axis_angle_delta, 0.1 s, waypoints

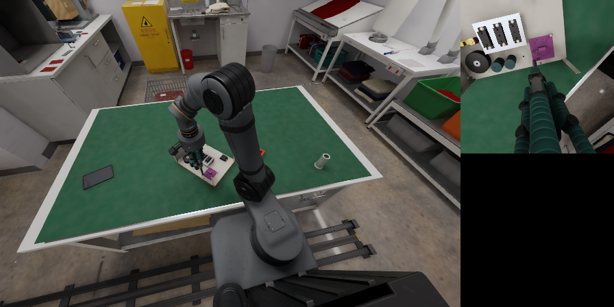R 445 209 152, -1 -1 -100, -27 -96 1, 30. Base. Camera 13 153 765, 58 -13 -80, -22 -98 0

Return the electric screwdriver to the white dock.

position: -0.1 -0.9 2.5; rotation: 0.23 -0.31 -0.92 0.3; gripper: 0.0
